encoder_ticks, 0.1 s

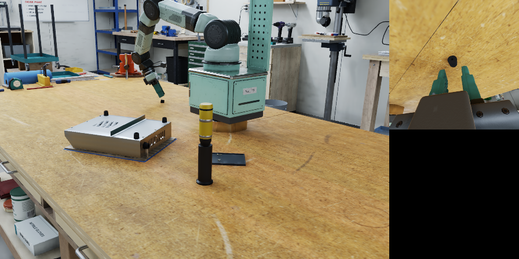R joints 75 68 -18 79 -3 54 -43, -38 -527 808, -35 30 -89, -64 -77 0, 28. Camera 1094 1133 1217, -61 -74 -29, -78 63 1
2902,2822,1847,2944,2010,2666,1563,28

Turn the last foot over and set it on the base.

2985,2735,1916,3075,2052,2492,1484,28
